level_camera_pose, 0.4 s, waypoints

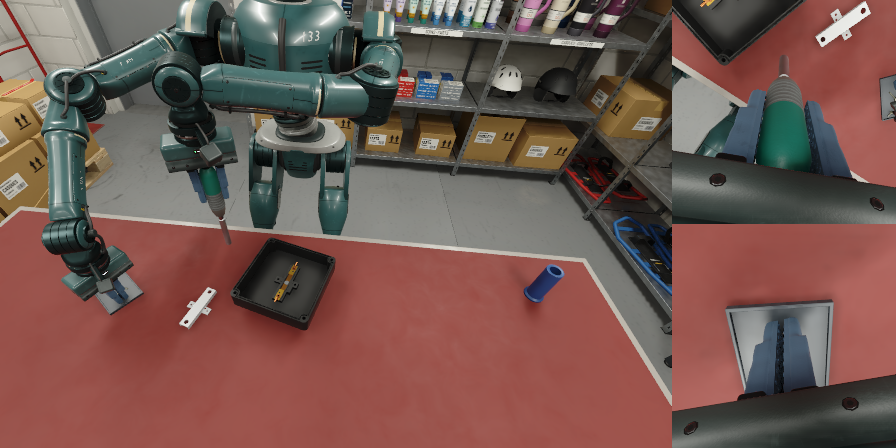R -478 662 390, 1 100 0, -51 0 -86, 3. L -213 387 454, 0 100 0, -94 0 -35, 30. Base. Camera 677, 4 71 70, 100 -5 0
R381665347501600500449500414003 L447597364500600500406500465030 B500500500

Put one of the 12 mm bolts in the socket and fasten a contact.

R381664348501600500449500414000 L447596364500600500406500465000
